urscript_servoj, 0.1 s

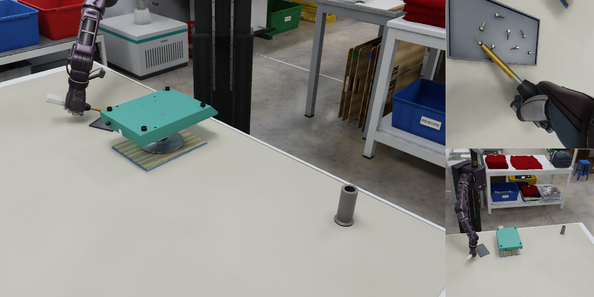R joints 59 53 -116 47 87 -40 -15, 389 -517 21, -54 -48 -70, 74 13 -66, 0, tips 30 55 86, 17 31 59, 5 30 59, -7 26 55, -18 25 54. Torso joints 769. Base. Camera 1779 8 705, -86 0 -51, -1 100 1
servoj([1.0372, 0.9182, -2.0214, 0.8287, 1.5102, -0.6948, -0.2536])
rq_move(255)
set_thumb([0.030, 0.055, 0.086])
set_index([0.017, 0.031, 0.059])
set_middle([0.005, 0.030, 0.059])
set_ring([-0.007, 0.026, 0.055])
set_little([-0.018, 0.025, 0.054])
set_torso([0.769])
set_base([0.000, 0.000, 0.0000])

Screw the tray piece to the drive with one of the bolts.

servoj([1.0546, 0.9318, -2.0400, 0.8832, 1.4619, -0.6942, -0.1873])
set_thumb([0.029, 0.059, 0.083])
set_index([0.017, 0.037, 0.047])
set_middle([0.004, 0.038, 0.048])
set_ring([-0.009, 0.037, 0.042])
set_little([-0.019, 0.035, 0.039])
set_base([0.000, 0.000, 0.0001])
